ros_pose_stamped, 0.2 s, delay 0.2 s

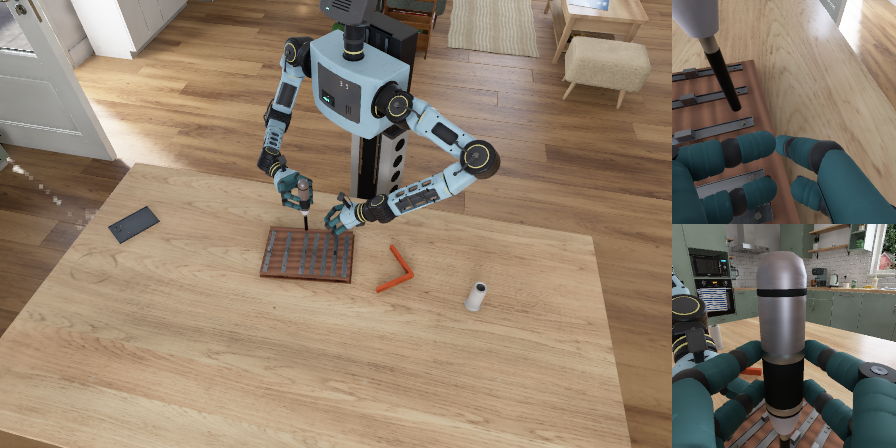R 415 157 202, 17 99 0, 99 -17 0, 26, tips 18 -22 130, 19 20 130, -19 21 131, -19 -21 131. L 347 188 79, 34 -74 -57, -91 -42 0, 0, tips 1 -1 132, 19 -13 105, -19 -13 106, -19 13 106. Base. Camera 956 874 1166, -44 -46 -77, -72 69 -1
right_pose: {position: {x: 0.4153, y: 0.1570, z: 0.2020}, orientation: {x: -0.539, y: -0.456, z: -0.542, w: 0.456}}
right_gripper: {position: 0.0257}
right_thumb: {thumb_x: 0.0184, thumb_y: -0.0216, thumb_z: 0.1304}
right_index: {index_x: 0.0186, index_y: 0.0204, index_z: 0.1305}
right_middle: {middle_x: -0.0186, middle_y: 0.0206, middle_z: 0.1307}
right_ring: {ring_x: -0.0186, ring_y: -0.0213, ring_z: 0.1307}
left_pose: {position: {x: 0.3469, y: 0.1881, z: 0.0794}, orientation: {x: 0.748, y: -0.477, z: 0.389, w: 0.249}}
left_gripper: {position: 0.0000}
left_thumb: {thumb_x: 0.0014, thumb_y: -0.0008, thumb_z: 0.1318}
left_index: {index_x: 0.0186, index_y: -0.0128, index_z: 0.1053}
left_middle: {middle_x: -0.0186, middle_y: -0.0126, middle_z: 0.1058}
left_ring: {ring_x: -0.0186, ring_y: 0.0127, ring_z: 0.1058}
base: {forward: 0.0000, left: 0.0000, turn_left: 0.000}

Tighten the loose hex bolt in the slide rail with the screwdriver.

right_pose: {position: {x: 0.4162, y: 0.1572, z: 0.1793}, orientation: {x: -0.539, y: -0.456, z: -0.542, w: 0.457}}
right_gripper: {position: 0.0108}
right_thumb: {thumb_x: 0.0184, thumb_y: -0.0015, thumb_z: 0.1226}
right_index: {index_x: 0.0196, index_y: -0.0116, index_z: 0.1135}
right_middle: {middle_x: -0.0176, middle_y: -0.0114, middle_z: 0.1142}
right_ring: {ring_x: -0.0176, ring_y: 0.0106, ring_z: 0.1153}
left_pose: {position: {x: 0.3468, y: 0.1880, z: 0.0794}, orientation: {x: 0.747, y: -0.477, z: 0.389, w: 0.249}}
left_thumb: {thumb_x: 0.0012, thumb_y: -0.0008, thumb_z: 0.1317}
left_index: {index_x: 0.0186, index_y: -0.0129, index_z: 0.1052}
left_middle: {middle_x: -0.0186, middle_y: -0.0127, middle_z: 0.1058}
left_ring: {ring_x: -0.0186, ring_y: 0.0129, ring_z: 0.1059}
